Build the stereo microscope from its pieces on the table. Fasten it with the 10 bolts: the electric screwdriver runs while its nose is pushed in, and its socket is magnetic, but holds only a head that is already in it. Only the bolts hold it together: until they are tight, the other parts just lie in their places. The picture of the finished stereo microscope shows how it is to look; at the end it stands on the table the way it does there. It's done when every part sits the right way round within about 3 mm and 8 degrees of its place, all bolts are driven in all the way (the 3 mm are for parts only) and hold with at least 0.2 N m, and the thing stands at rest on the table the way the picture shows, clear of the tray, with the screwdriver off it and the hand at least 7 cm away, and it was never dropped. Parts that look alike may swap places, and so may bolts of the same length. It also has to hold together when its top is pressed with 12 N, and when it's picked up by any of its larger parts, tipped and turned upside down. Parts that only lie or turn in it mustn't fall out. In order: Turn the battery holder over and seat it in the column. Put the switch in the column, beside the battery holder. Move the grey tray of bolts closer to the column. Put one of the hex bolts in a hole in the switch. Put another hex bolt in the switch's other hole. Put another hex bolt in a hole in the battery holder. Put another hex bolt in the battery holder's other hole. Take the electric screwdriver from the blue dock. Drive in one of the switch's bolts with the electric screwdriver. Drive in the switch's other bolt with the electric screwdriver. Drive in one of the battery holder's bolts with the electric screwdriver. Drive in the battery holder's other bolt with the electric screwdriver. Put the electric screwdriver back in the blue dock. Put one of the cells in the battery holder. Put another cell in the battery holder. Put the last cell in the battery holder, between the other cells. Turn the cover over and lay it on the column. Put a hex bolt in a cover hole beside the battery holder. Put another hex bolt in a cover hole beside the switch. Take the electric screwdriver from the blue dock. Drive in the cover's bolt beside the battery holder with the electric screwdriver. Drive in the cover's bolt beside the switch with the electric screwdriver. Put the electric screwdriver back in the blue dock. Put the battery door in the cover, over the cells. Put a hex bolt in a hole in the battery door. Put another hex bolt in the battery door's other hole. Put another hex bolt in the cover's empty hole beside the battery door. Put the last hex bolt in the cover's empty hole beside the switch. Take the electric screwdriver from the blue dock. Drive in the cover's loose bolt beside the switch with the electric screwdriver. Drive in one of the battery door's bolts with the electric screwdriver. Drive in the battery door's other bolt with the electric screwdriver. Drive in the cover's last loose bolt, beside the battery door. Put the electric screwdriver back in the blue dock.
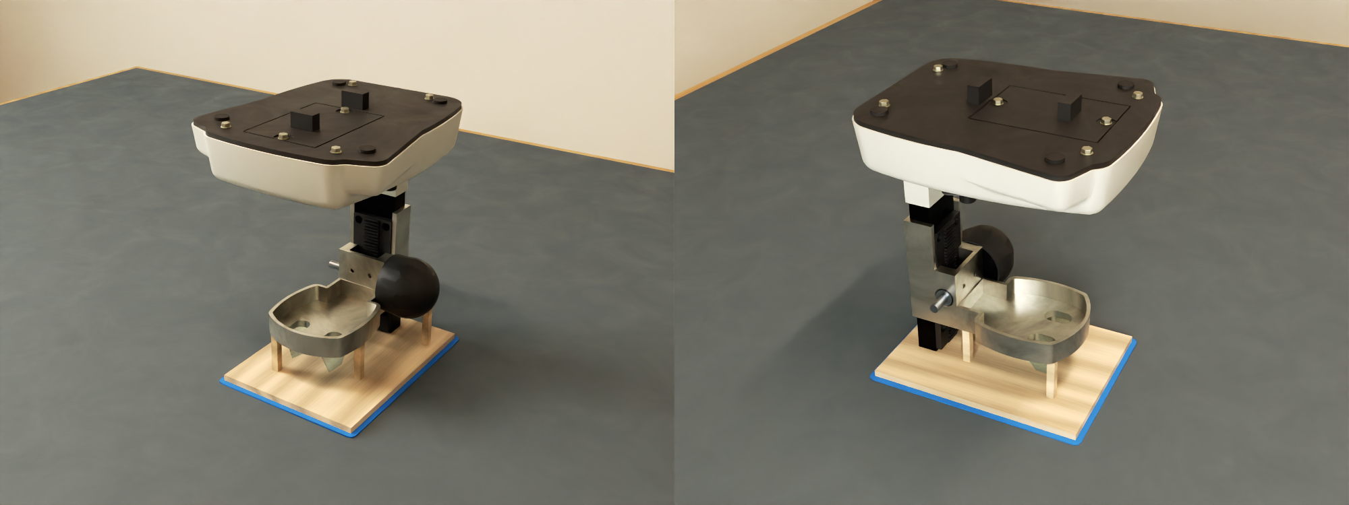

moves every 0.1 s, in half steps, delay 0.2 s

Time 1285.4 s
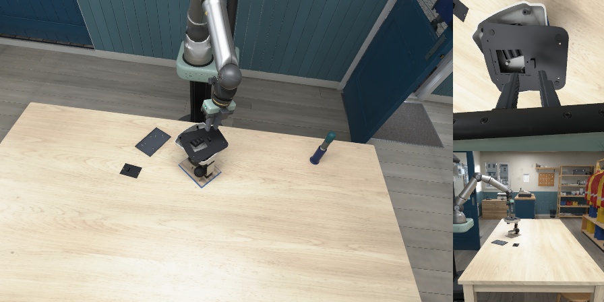C555 R501693405487599496585513551026e486597488

R501526502
R501516502502500496500
hold
R498502501
hold
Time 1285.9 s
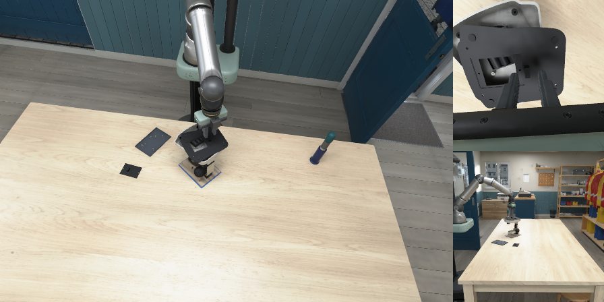C555 R501699405499600502586500552026e482600483

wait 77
R499504498
R501510497
R501520497
R502526499498500501500
R499524498
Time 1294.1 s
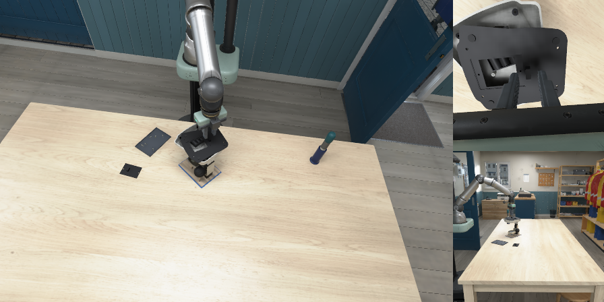C555 R501700405499600502586500551026e482601482

R499518498
R500512500
R500506500
R500502500
R500502500500500500474
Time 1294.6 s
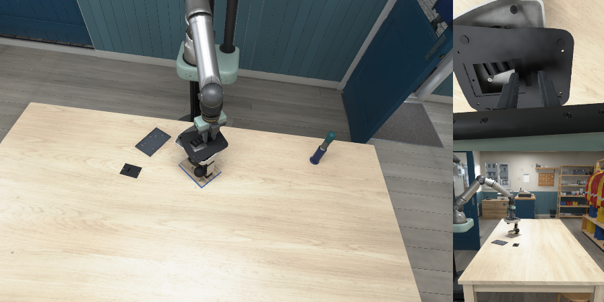C555 R501705404498600501586501551026e482603481

R500500500
hold
hold
hold
hold
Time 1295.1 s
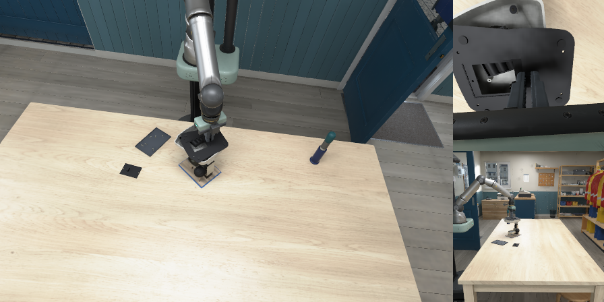C555 R501706404498600501586501552007e482603481

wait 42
R500498500
R500494500
R500488500
R500484500500506500500
R499486498500520500500
R499488494500534500500
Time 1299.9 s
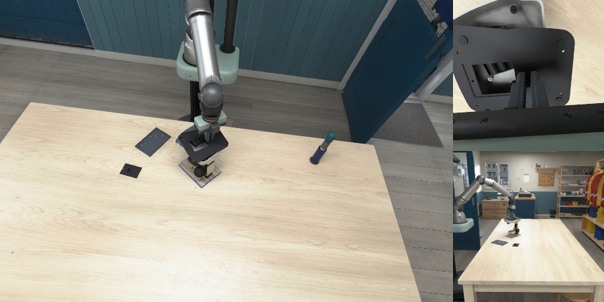C555 R501704404498600501586501552007e482602481

R498492492501550502500
R497496490501562502500
R496498489500566500500
R491500489500566500500
R489502490500566500500
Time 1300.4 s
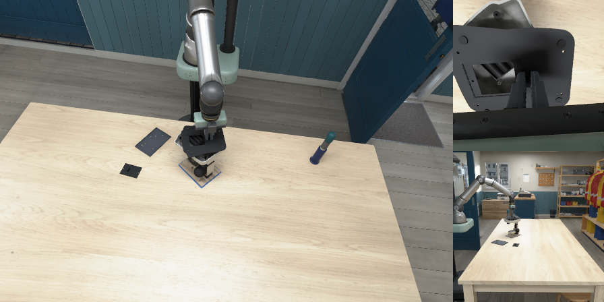C555 R500702403498600502599501515007e485602481

R489502490500566500500
R489500490500564500500
R488502491500560500500
R489502493500550500500
R490504494500536500500
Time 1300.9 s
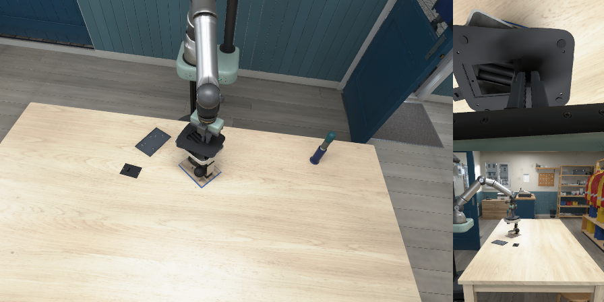C555 R498702400500600503589501454007e489604480

R496508498500518500500
R500512500
R500514500
R500512500500500500500
R500508500
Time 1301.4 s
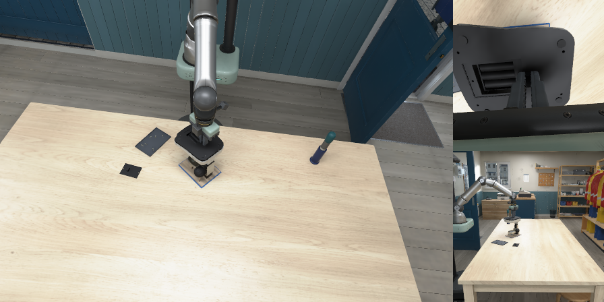C555 R496704399501600502572501431007e491605479

hold
hold
hold
hold
hold
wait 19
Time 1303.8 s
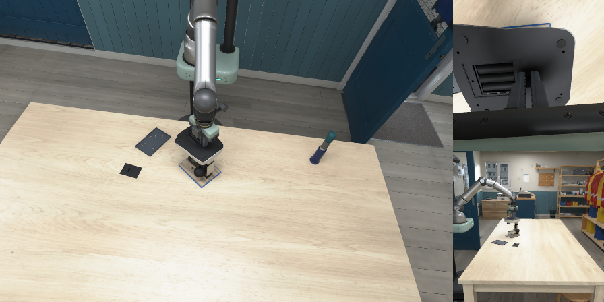C555 R496706399501600502572501431007e491606478

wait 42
R502500499
hold
hold
hold
hold
hold
hold
hold
hold
hold
hold
hold
hold
hold
hold
hold
hold
hold
hold
hold
hold
hold
hold
hold
hold
R500502500500500500515
R500502500500500500513
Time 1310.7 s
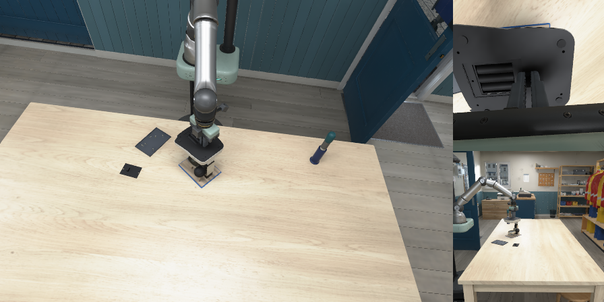C555 R497706399501600502572501431007e491606478

hold
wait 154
R500498500
R500494500
R500488500
R500480500500502500500
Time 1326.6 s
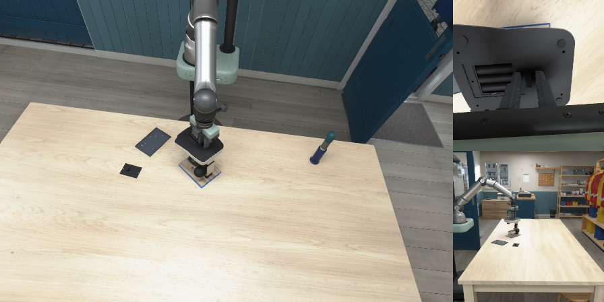C555 R497706399501600502572501431020e491606478

R498468501500508500500
R493454504500518500500
R484440512500532500500
R470436520501546502492
R452450533501552502500
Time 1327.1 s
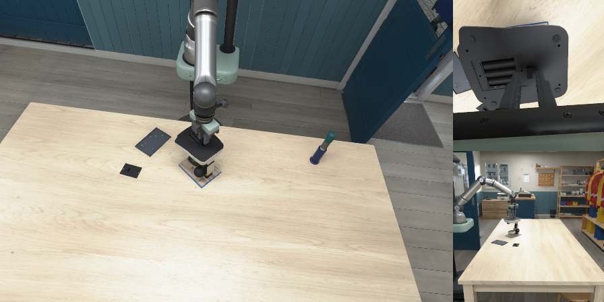C555 R496698399501600502567501426020e491603481

R438470544500556500500
R427494550502556499500
R424516552502556499500
R425532549500556500500
R427538550500556500500
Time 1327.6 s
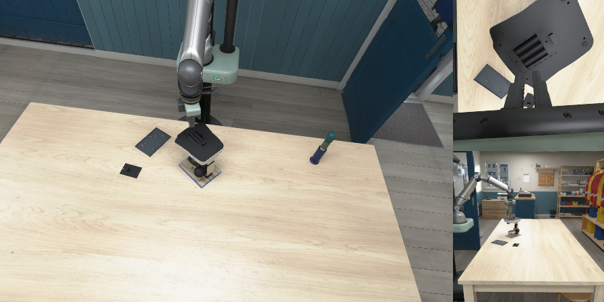C555 R482688409502600502524501403012e488594491

R431548548500556500500
R432556545501556502500
R433562544501558502500
R435566543500558500500
R438568541500558500500
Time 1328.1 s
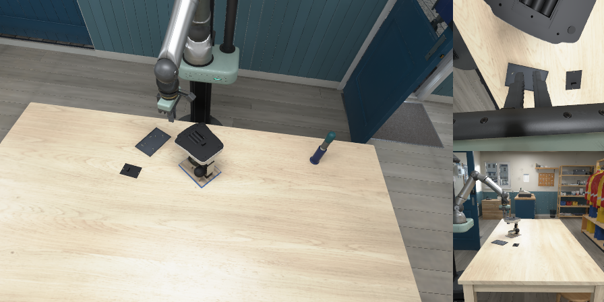C555 R462700422502600500470501405012e484592494

R442572539500558500500
R449576535500558500500
R452582533500558500500
R459588529500560500500
R466590525500560500500
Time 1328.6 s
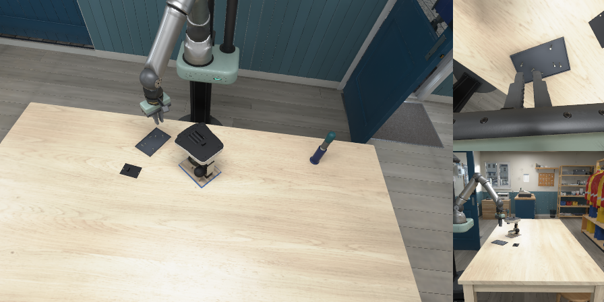C555 R446719433503600499423501436012e480597487

R474588518500554500500e472548454
R481580511500548500500
R488558507500534500500
R496532505500520500500
R498514501
